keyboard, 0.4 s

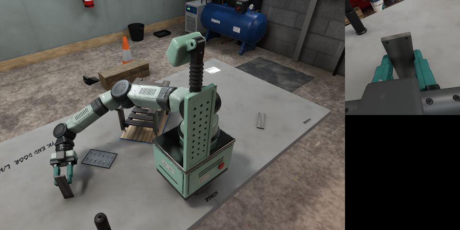R -453 789 590, 20 34 -92, -98 0 -21, 37. Camera 1644, -1 61 79, 100 2 0

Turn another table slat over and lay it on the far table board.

> d2 r17 w3 i1 x36
